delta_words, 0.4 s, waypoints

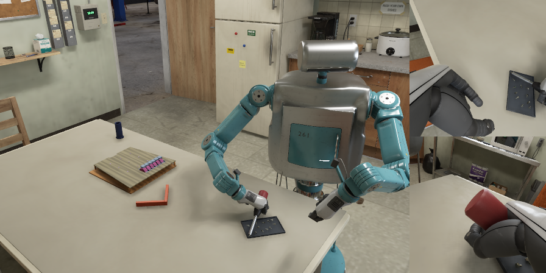R 209 889 1149, 31 90 31, 82 -9 -56, 0, tips 34 65 102, 20 38 67, 5 38 66. L 345 721 938, -10 68 73, 66 -50 56, 14, tips 15 -26 124, 15 -68 125, 7 -44 74. Base. Camera 899, -1 43 90, 100 3 0

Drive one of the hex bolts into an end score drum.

R left 1 up 1 near 1 tipaway 0t500504498i501509491m500508492 L right 0 close 1t500500500i500500500m500500500 B500500500
